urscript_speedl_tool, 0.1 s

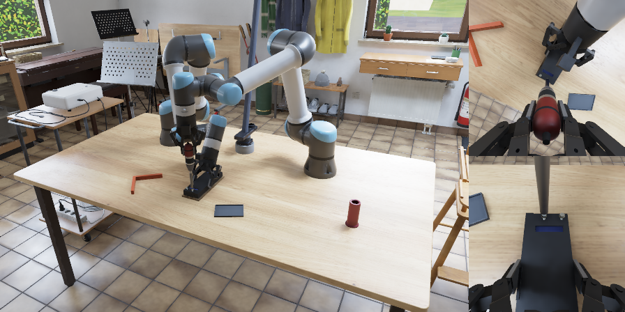R -156 787 1365, -27 82 -51, -89 0 46, 72. L -192 596 1291, 0 100 0, 100 0 5, 34. Camera 819, -1 44 90, 100 2 0

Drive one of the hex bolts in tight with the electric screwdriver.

speedl(in_tool([0.000, 0.000, 0.000, 0.00, 0.00, 0.00]), a=5) # right
rq_move(75) # right
speedl(in_tool([0.002, 0.003, 0.001, 0.00, 0.00, 0.00]), a=5) # left
rq_move(183) # left
